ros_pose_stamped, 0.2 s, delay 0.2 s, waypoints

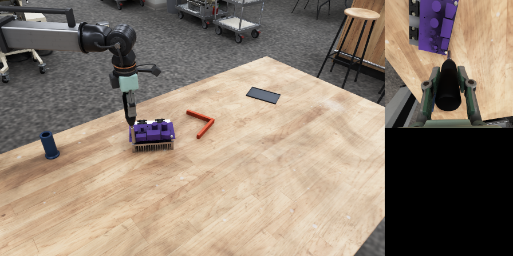R 614 621 198, 0 2 -100, 97 -24 0, 33. Base. Camera 1329 274 723, -60 52 -61, 63 78 4
pose: {position: {x: 0.6143, y: 0.6211, z: 0.1978}, orientation: {x: -0.789, y: -0.615, z: -0.005, w: 0.006}}
gripper: {position: 0.0334}
base: {forward: 0.0000, left: 0.0000, turn_left: 0.000}

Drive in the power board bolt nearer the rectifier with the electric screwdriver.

pose: {position: {x: 0.6099, y: 0.6221, z: 0.1998}, orientation: {x: -0.789, y: -0.615, z: -0.005, w: 0.006}}
gripper: {position: 0.0154}
base: {forward: 0.0000, left: -0.0002, turn_left: 0.000}
